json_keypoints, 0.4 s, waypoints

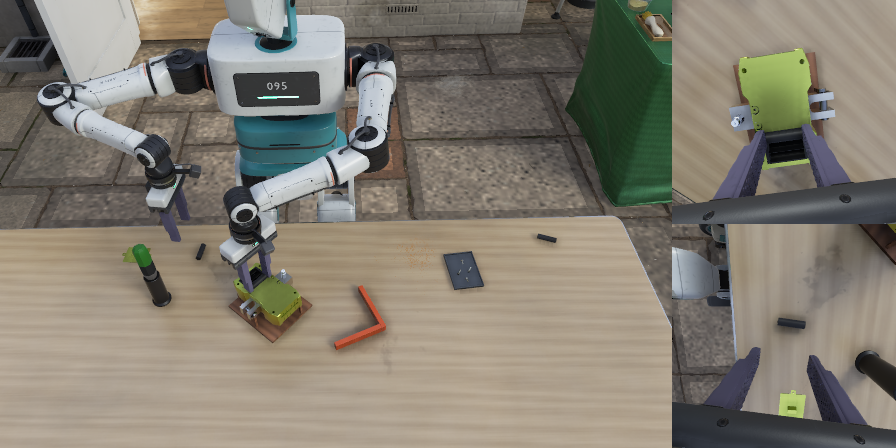R 313 -277 97, 0 0 -100, 99 -15 0, 64. L 486 -58 94, 0 0 -100, 74 -67 0, 49. Base. Camera 1278 155 1173, -67 -2 -75, 1 100 -3
{"right": {"points": [313.2, -277.7, 217.4, 272.0, -270.9, 97.3, 355.0, -283.6, 97.5]}, "left": {"points": [485.6, -58.9, 213.7, 511.3, -81.4, 93.6, 460.2, -35.4, 93.8]}, "base": [0.0, 0.0, 0.000]}

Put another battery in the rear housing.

{"left": {"points": [486.0, -58.9, 214.4, 517.3, -86.3, 94.3, 455.1, -30.3, 94.5]}, "base": [0.1, 0.1, 0.000]}
